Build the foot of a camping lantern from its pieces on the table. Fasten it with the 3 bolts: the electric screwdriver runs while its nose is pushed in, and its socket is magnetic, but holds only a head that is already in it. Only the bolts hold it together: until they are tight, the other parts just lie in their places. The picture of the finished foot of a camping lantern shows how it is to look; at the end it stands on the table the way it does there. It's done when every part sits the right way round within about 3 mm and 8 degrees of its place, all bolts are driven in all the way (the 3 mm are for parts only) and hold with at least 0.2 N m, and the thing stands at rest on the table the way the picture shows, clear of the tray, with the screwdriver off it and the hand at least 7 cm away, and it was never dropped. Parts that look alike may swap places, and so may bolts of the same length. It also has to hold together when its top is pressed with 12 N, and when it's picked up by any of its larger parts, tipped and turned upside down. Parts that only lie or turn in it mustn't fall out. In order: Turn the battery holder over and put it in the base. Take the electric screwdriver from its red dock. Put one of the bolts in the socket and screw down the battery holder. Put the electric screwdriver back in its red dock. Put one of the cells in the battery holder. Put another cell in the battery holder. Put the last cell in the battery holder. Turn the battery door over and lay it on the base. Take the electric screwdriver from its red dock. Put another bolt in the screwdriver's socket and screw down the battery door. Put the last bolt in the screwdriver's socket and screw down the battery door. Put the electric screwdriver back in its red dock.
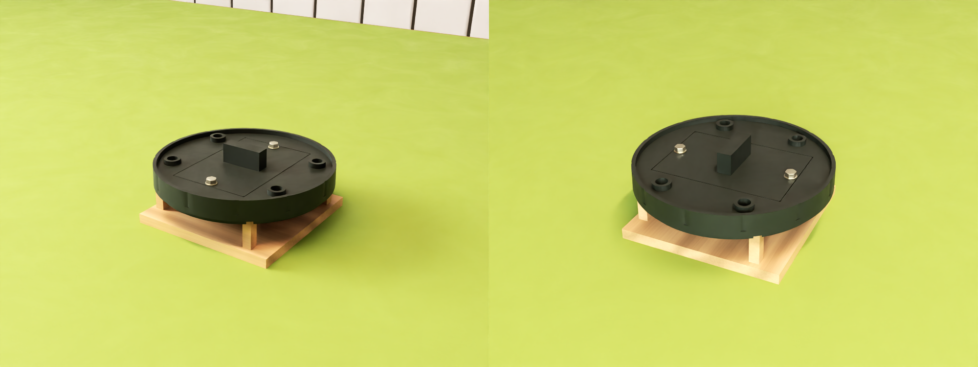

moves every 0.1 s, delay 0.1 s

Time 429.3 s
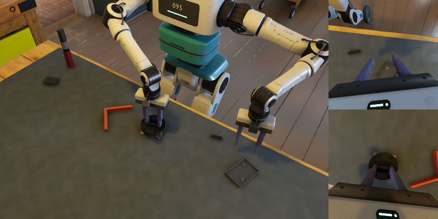C546 R487724442500600501406500535048e449630500 L582722409500600503594501465066e639643456

R500503501
hold
hold
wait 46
R500503500500500500514
hold
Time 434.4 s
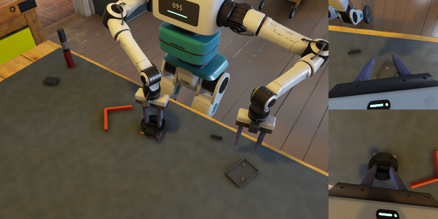C546 R487724442500600501406500535048e449630500 L582722409500600502594501465066e639643456

hold
hold
R500503501501500500497
hold
hold
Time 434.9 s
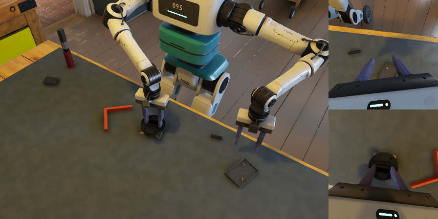C546 R487724442500600501406500535049e449630500 L582722409500600502594501465066e639643456

hold
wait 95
R500500501 L499499500
R501494501 L497498501
R499484501 L494496504499499500500
R495473502500501500500 L489494510
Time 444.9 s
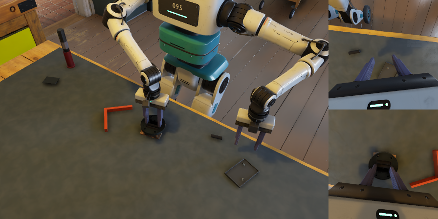C546 R487722442500600502406500535049e448628501 L581721410500600502594501465066e639643456

R487471507500504500500 L483492514500499500500
R471483516500509500500 L479490517501498500500
R460494522500512500521 L476489520
R458498526501512500500e466487525 L474488521500498500500
R460497526501513500500 L474488521500498500500
